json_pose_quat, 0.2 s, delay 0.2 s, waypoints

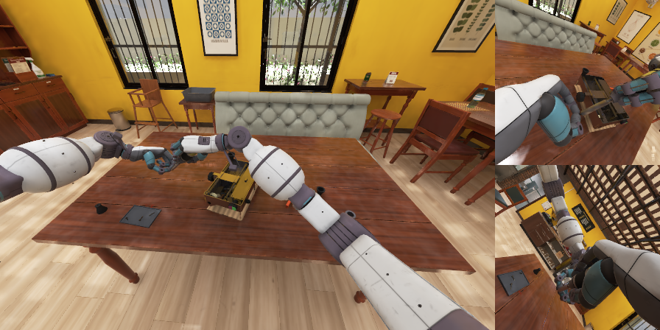R 749 256 280, 30 67 -68, -28 75 60, 22, tips 21 31 152, 33 74 154, 9 73 154. L 772 336 194, -43 -68 -60, -89 41 18, 0, tips 24 -49 133, 28 -65 136, 9 -56 79. Base. Head 0 38. Camera 217 0 662, 79 0 -62, 0 -100 0
{"right": {"position": [0.749, 0.256, 0.280], "rotation": [0.196, -0.078, 0.914, 0.347], "gripper": 0.022, "thumb": [0.021, 0.031, 0.152], "index": [0.033, 0.074, 0.154], "middle": [0.009, 0.073, 0.154]}, "left": {"position": [0.772, 0.336, 0.194], "rotation": [0.414, 0.515, -0.731, 0.171], "gripper": 0.000, "thumb": [0.024, -0.049, 0.133], "index": [0.028, -0.065, 0.136], "middle": [0.009, -0.056, 0.079]}, "base": [0.000, 0.000, 0.000], "head": [0.000, 0.664]}

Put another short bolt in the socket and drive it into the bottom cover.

{"right": {"position": [0.749, 0.257, 0.281], "rotation": [0.194, -0.077, 0.916, 0.343], "gripper": 0.007, "thumb": [0.024, 0.051, 0.146], "index": [0.030, 0.060, 0.149], "middle": [0.009, 0.069, 0.152]}, "left": {"position": [0.772, 0.335, 0.194], "thumb": [0.024, -0.047, 0.133], "middle": [0.009, -0.056, 0.078]}, "base": [0.000, 0.000, 0.001], "head": [-0.002, 0.666]}
